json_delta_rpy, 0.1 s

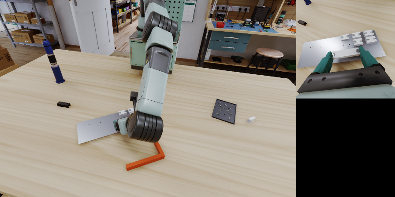R 499 -4 803, -61 -47 -64, -61 79 0, 80. Camera 897 161 1247, -77 -16 -61, -23 97 3

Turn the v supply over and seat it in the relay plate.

{"arm": {"position": {"x": 0.0, "y": -0.8, "z": -1.9}, "rotation": {"roll": 0.0, "pitch": 0.0, "yaw": -0.2}, "grip": 0.72}}
